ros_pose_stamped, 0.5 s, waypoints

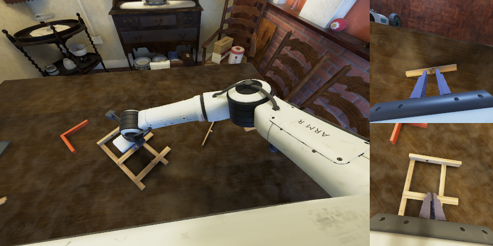R 466 173 43, 28 26 -93, 69 -73 0, 7. L 282 734 42, 0 0 -100, -34 94 0, 27. Base. Head -7 53. Camera 144 -9 591, 60 -8 -80, -13 -99 0
right_pose: {position: {x: 0.4662, y: 0.1728, z: 0.0435}, orientation: {x: -0.912, y: -0.363, z: -0.179, w: 0.069}}
right_gripper: {position: 0.0067}
left_pose: {position: {x: 0.2825, y: 0.7342, z: 0.0420}, orientation: {x: -0.173, y: 0.985, z: -0.002, w: 0.002}}
left_gripper: {position: 0.0271}
base: {forward: 0.0000, left: 0.0000, turn_left: 0.000}
head: {pan: -0.127, tilt: 0.920}

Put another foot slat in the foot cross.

right_pose: {position: {x: 0.4672, y: 0.1721, z: 0.0307}, orientation: {x: -0.912, y: -0.362, z: -0.180, w: 0.071}}
right_gripper: {position: 0.0000}
left_pose: {position: {x: 0.2833, y: 0.7337, z: 0.0402}, orientation: {x: -0.173, y: 0.985, z: 0.000, w: 0.003}}
